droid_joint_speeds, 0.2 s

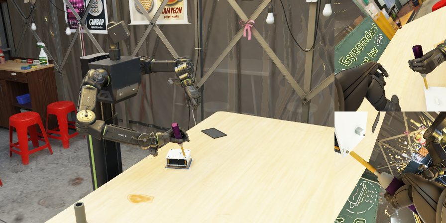R joints 46 53 -69 86 33 24 -37, 638 -195 180, 97 16 -17, -9 93 35, 0, tips 14 41 101, 19 41 105, 5 37 102, -11 38 102, -21 44 91. L joints 93 9 -84 75 68 -67 40, 602 -88 294, 1 0 -100, -86 51 -1, 31, tips 13 -9 91, 13 -69 92, 5 -37 63, -8 -33 55, -18 -33 50. Torso joints 721. Base. Camera 1445 -1531 837, -54 78 -31, 83 55 -5

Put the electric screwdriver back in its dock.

[0.04, 0.08, 0.05, 0.16, 0.03, -0.13, 0.03, 0.99, 0.000, 0.000, 0.000, 0.000, 0.000, 0.000, 0.000, 0.000, 0.000, 0.000, 0.000, 0.000, 0.000, 0.000, 0.000, 0.08, 0.10, -0.05, 0.08, 0.10, 0.02, -0.01, 0.62, 0.000, 0.000, 0.000, 0.000, 0.000, 0.000, 0.000, 0.000, 0.000, 0.000, 0.000, 0.000, 0.000, 0.000, 0.000, -0.022, 0.000, 0.000, 0.00]
